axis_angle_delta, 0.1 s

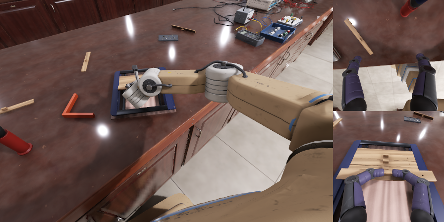R 637 -188 63, 81 -32 -50, -35 -94 5, 13, tips 0 -16 129, 0 14 130. L 413 373 222, 0 0 -100, 18 -98 0, 126, tips 0 75 146, 0 -74 147. Base. Head -28 50. Camera 99 -34 515, 56 -30 -77, -47 -88 0

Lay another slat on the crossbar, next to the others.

right position: 0.1 0.5 -1.7; rotation: 0.69 -0.13 0.71 0.5; gripper: 0.0; thumb: 0.0 0.4 -0.2; index: 0.0 -0.7 -0.3
left position: 0.0 0.0 0.0
base: 0.0 0.0 0.0
